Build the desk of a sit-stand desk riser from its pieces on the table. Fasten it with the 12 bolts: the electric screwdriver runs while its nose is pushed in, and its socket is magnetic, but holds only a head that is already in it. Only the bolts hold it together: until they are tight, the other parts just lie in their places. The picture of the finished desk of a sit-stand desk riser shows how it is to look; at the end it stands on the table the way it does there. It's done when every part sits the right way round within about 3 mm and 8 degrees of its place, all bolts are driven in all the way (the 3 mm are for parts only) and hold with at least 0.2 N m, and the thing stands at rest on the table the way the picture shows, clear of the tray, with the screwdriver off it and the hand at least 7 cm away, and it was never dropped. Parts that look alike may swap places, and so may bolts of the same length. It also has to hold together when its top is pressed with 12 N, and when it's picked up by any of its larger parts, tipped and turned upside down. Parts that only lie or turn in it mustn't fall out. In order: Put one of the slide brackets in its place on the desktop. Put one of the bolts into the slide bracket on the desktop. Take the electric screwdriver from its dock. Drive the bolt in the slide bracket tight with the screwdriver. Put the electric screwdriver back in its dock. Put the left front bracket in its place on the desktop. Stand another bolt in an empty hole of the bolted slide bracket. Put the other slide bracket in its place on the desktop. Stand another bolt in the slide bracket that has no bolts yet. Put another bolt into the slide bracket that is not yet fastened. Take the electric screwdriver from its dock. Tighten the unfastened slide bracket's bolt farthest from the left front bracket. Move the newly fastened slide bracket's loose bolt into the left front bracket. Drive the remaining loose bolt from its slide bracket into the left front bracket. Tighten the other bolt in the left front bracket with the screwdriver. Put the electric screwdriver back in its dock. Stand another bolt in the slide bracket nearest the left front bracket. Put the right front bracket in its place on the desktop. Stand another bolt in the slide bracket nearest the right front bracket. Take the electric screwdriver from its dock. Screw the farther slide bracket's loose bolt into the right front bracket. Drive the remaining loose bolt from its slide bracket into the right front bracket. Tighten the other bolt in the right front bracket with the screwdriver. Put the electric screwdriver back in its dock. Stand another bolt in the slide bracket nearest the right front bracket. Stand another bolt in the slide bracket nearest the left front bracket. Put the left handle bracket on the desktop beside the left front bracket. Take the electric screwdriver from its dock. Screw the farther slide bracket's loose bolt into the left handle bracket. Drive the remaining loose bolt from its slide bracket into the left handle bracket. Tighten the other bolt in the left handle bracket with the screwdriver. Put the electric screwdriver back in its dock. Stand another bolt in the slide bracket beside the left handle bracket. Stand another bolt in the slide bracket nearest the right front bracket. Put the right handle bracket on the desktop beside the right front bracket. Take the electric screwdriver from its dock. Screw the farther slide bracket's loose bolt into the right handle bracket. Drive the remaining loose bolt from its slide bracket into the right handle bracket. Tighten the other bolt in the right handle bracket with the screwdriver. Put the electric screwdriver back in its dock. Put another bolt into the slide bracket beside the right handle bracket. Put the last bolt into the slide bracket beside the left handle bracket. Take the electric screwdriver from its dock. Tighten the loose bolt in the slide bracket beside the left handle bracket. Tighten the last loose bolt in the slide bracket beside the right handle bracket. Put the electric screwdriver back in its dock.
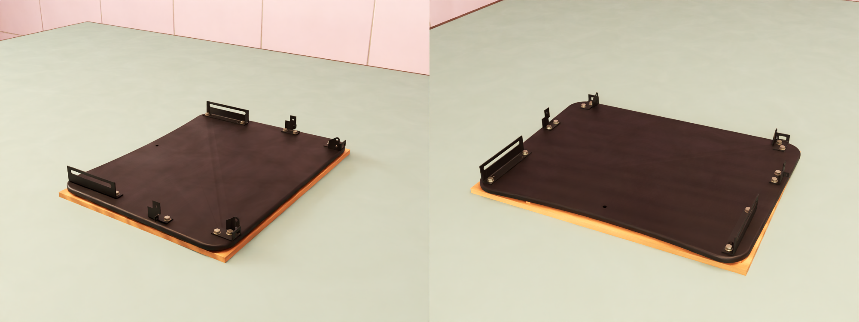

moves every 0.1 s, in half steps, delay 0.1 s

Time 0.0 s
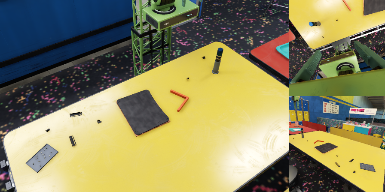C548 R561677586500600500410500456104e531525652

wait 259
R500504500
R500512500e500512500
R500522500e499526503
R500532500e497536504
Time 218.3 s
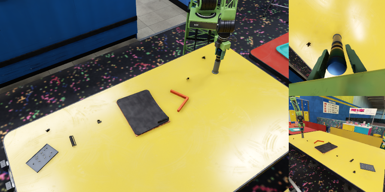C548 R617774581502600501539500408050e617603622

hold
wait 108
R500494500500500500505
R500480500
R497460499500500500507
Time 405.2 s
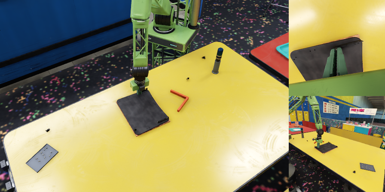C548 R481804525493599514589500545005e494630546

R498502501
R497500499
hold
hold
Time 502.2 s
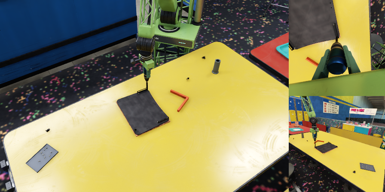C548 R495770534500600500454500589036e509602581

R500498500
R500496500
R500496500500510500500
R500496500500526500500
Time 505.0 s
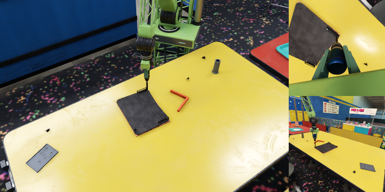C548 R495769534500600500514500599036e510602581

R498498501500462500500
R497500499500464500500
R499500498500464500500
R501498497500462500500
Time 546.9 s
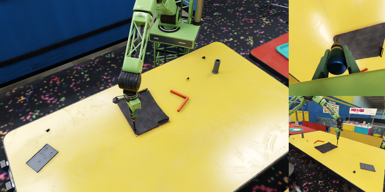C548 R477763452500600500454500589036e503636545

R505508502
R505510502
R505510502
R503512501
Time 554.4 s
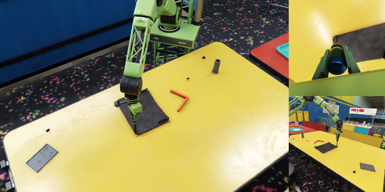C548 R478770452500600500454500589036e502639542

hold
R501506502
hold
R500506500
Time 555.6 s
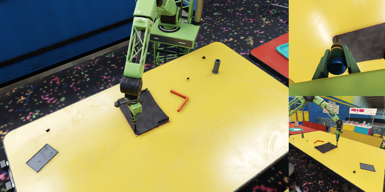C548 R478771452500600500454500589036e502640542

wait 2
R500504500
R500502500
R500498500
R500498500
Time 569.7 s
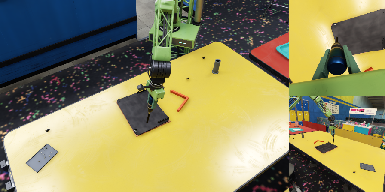C548 R502760464484598490454501589036e523621555

R533508518510500480500
R521512512507500488500
R512512506505500493500
R505508502
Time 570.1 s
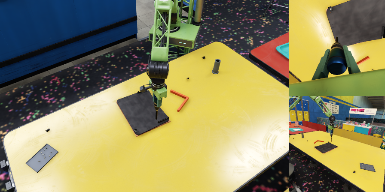C548 R509761468498600498454501589036e522622554

hold
hold
hold
hold
hold
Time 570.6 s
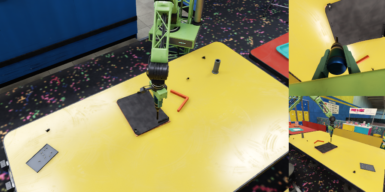C548 R510762468499600500454500589036e522623553

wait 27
R503502501
R506508504
R506512504
R505512502
R503514501
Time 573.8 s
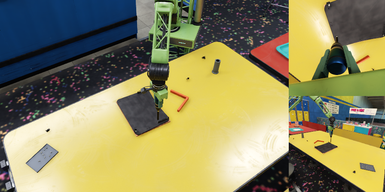C548 R511764468499600499454500589036e522623553

R503516501
R502516499
R502514499
R500508500
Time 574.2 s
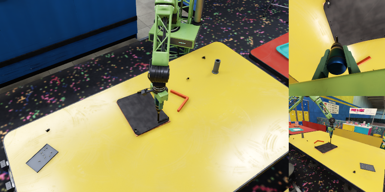C548 R511768468499600500454500589036e522625551

R500502500
hold
hold
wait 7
R499498498
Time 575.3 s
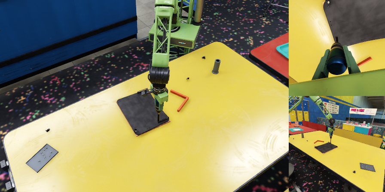C548 R511769468499600500454500589036e522626550

R501500497
R502500499
R503498501
R501498502
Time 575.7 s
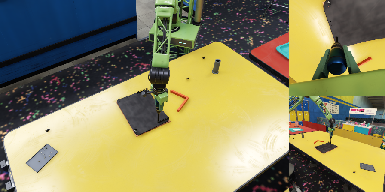C548 R511769468499600500454500589036e522626550

hold
R498500501
hold
hold
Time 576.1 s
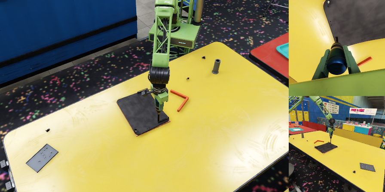C548 R511770468499600499454500589036e522626550

R499500498
hold
hold
R503498501
R501498502
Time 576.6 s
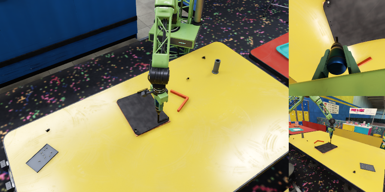C548 R511770468499600500454500589036e522626550

hold
hold
hold
R500500500
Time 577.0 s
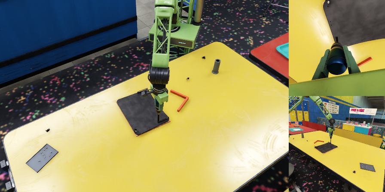C548 R511770468499600499454500589036e522626550

hold
hold
hold
hold
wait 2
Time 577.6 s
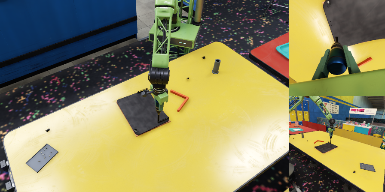C548 R511770468499600500454500589036e522626550

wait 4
R500498500500490500500
R500498500500474500500
R500498500500464500500
R500496500500462500500
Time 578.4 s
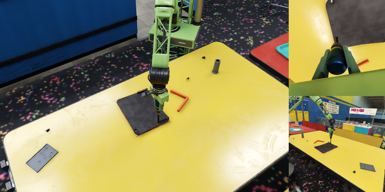C548 R511770468499600499443500582036e522626550

R500496500500462500500
R500496500500462500500
R502496499500462500500
R502496499500462500500
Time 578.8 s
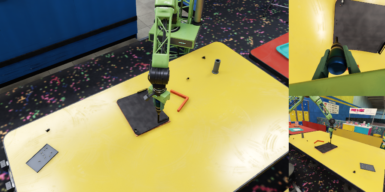C548 R511770468500600500422500563036e522626550

R500496500499462498500
R500496500499462498500
R501492502499472498500
R503482501500488500500
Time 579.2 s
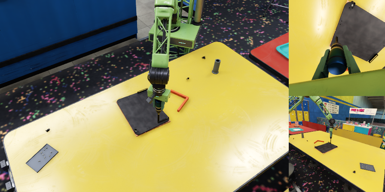C548 R511770468500600500408500539036e522626550

R500472500
R499470498
R498474496
R500476496
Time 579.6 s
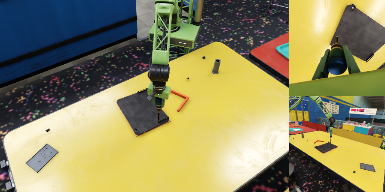C548 R511765468500600499407500536036e522624552

R499482498
hold
hold
hold
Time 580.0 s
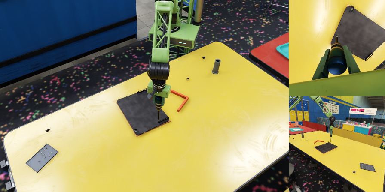C548 R511762468500600500407500536036e522622553

R500498500
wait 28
R501500502
R500504504
R500508504
R502510504
R501512502
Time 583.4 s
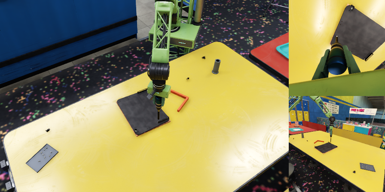C548 R511763469500600500407500536036e522623553

R500512500
R500512500
R500512500
R500512500
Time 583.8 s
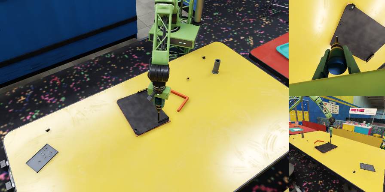C548 R511766469500600500407500536036e522624552

R502512499
R501508497
R499502498
hold
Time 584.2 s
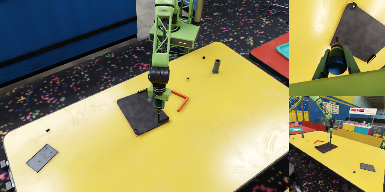C548 R511769468500600500407500536036e522626550

hold
hold
R501498502
hold
hold
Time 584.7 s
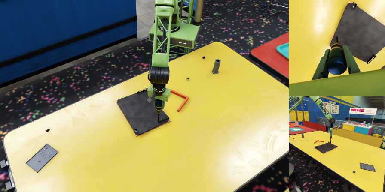C548 R511769469500600500407500536036e522626550

hold
R497500499
hold
R499498498
R502496499
R503498501
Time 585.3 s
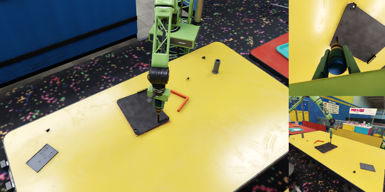C548 R511769468500600500407500536036e522626550

hold
R501498502
hold
hold
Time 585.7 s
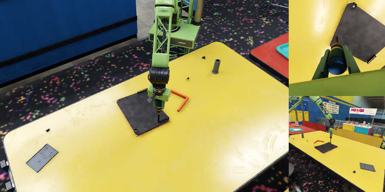C548 R511769469500600500407500536036e522626550

R499498498
hold
hold
R500500500
hold
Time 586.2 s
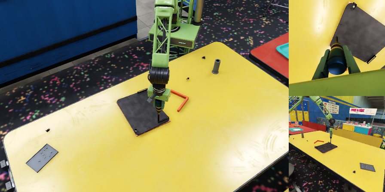C548 R511769468500600500407500536036e522626550

hold
R501500502
hold
hold
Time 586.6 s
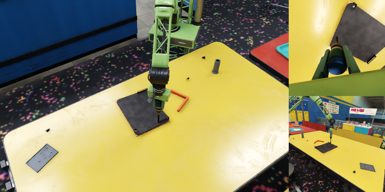C548 R511770469500600500407500536036e522626550

hold
hold
hold
R500500500
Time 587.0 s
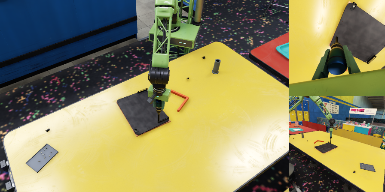C548 R511770469500600500407500536036e522626550

hold
hold
hold
hold
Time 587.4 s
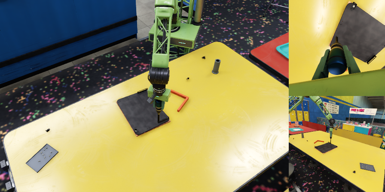C548 R511770469500600500407500536036e522626550

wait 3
R500498500500496500500
R499498498500482500500
R499498498500468500500
R500498500500462500500
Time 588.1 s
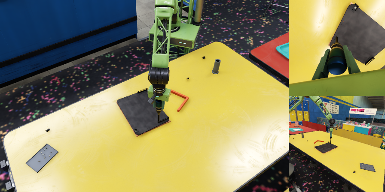C548 R511770468500600500404500528036e522626550

R500498500500462500500
R500498500500462500500
R500498500500462500500
R501498502500462500500
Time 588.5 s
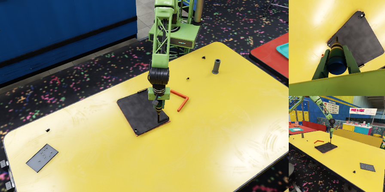C548 R511770468500600500400500499036e522626550

R501498502500462500500
R501498502500462500500
R500498500500462500500
R500498500500462500500
